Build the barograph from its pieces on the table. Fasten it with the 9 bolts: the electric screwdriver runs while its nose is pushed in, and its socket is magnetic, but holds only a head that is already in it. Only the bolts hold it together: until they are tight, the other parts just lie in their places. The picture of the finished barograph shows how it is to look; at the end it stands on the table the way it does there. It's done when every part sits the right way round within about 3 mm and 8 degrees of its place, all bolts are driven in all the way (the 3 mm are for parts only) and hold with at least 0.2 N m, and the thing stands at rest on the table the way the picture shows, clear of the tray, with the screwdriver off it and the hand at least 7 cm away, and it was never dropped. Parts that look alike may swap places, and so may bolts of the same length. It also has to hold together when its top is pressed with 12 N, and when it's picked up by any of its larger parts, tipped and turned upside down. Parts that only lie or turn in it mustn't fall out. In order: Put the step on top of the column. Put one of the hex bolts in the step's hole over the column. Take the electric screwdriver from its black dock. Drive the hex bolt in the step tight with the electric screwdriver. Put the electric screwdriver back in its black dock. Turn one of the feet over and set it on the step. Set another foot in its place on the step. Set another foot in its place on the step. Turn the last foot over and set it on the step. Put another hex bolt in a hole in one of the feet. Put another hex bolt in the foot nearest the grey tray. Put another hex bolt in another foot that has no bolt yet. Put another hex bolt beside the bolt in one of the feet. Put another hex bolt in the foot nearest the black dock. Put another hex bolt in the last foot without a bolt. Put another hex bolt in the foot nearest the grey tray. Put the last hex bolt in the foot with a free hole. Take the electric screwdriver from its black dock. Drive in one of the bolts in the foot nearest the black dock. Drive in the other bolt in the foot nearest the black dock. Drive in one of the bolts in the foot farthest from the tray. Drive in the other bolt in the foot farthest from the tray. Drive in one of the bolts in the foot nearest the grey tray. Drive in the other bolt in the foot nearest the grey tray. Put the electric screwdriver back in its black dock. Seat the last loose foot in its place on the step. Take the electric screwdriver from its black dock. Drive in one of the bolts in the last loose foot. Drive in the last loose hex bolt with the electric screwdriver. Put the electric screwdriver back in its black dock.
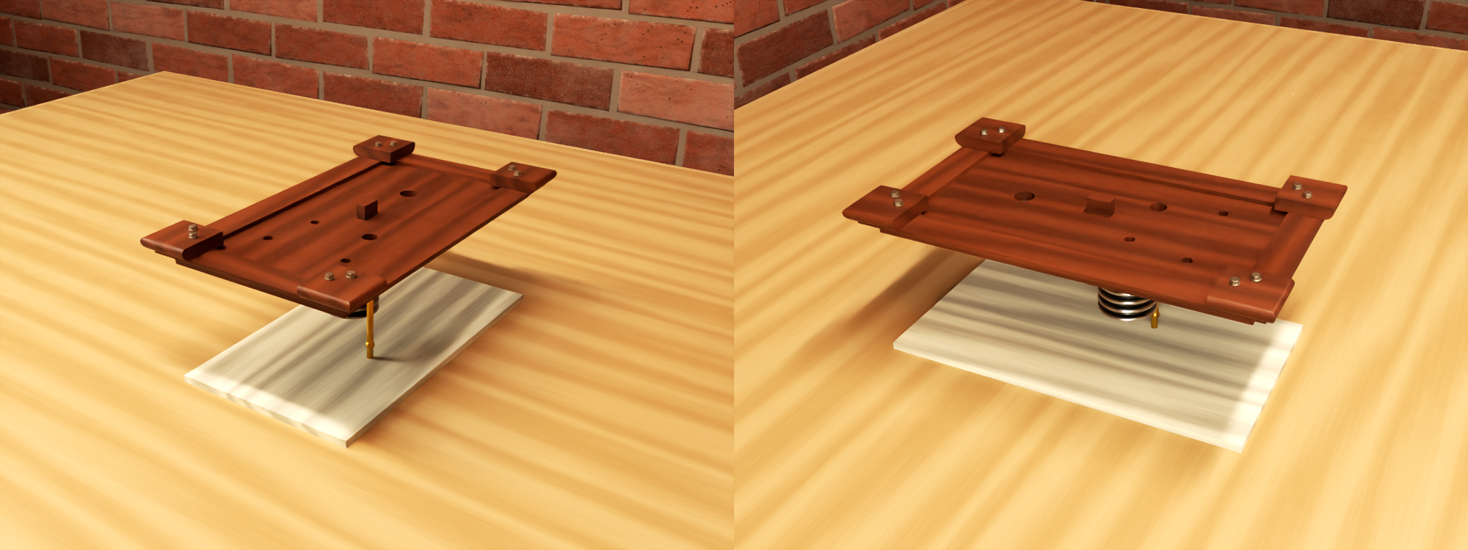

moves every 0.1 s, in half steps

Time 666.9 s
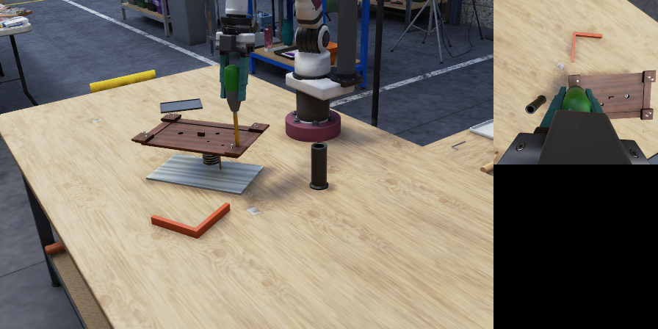C527 R483610540490598482415501553037

hold
hold
hold
hold
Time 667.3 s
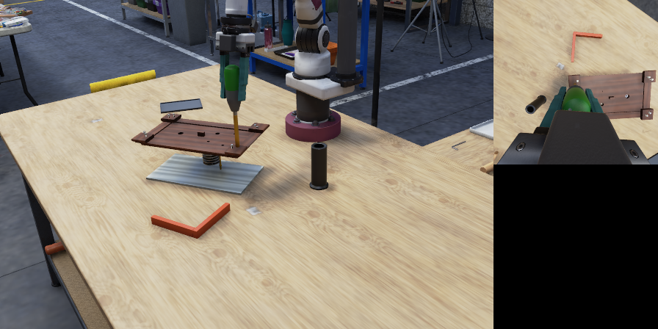C527 R483610540490598482415501553037

R500500500
R498490501
R498482501
R500474500
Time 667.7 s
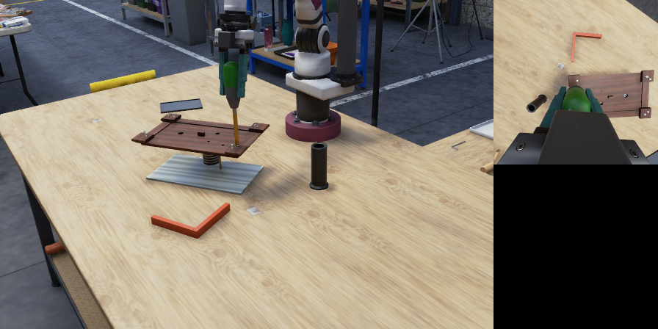C527 R483608540490598483415501553037

R500476496
R495486489500502500500
R493492486500504500500
hold
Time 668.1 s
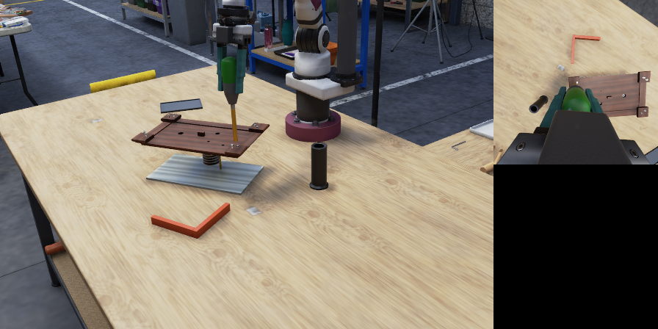C527 R482605538490598483416501555037

hold
hold
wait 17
R496500502
R492500502
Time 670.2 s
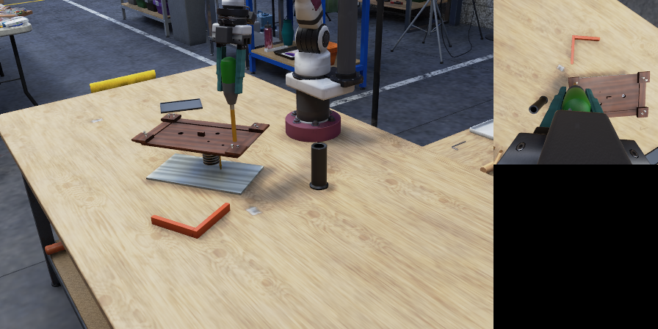C527 R482605538490598483416501555037

R488500504
R490502503
R495504503
R498506501
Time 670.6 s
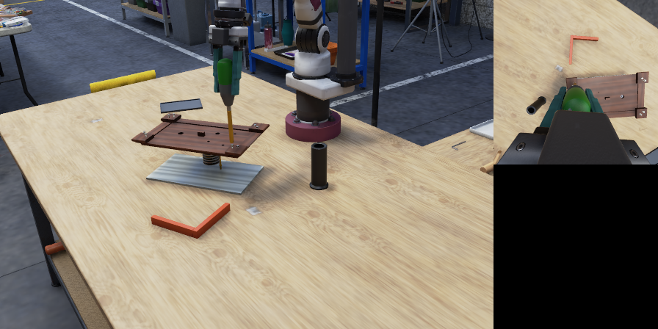C527 R480606539490598483416501555037

R500506500
R500506500
R500504500
R500504500
